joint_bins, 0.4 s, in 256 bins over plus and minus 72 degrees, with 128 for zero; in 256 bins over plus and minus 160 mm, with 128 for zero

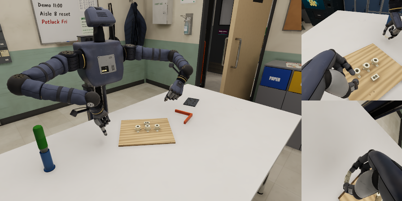R joints 78 62 -97 114 101 -69 -119, 414 -227 71, 39 15 -91, -88 36 -32, 15, tips 15 27 124, 15 69 125, 6 44 65, -10 42 58, -22 41 52. L joints 80 54 -88 91 127 -58 -18, 506 154 178, -43 -34 -83, -62 78 0, 2, tips 16 -34 122, 16 -59 123, 6 -43 66, -10 -41 59, -21 -39 53. Torso joints 660. Camera 1186 -616 624, -66 63 -41, 69 73 0

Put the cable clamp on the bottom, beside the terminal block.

127 123 133 135 107 147 118 1 128 128 128 128 128 128 128 128 128 128 128 128 128 128 128 124 111 129 114 146 136 156 35 127 135 129 127 121 130 128 128 135 128 129 135 128 128 133 129
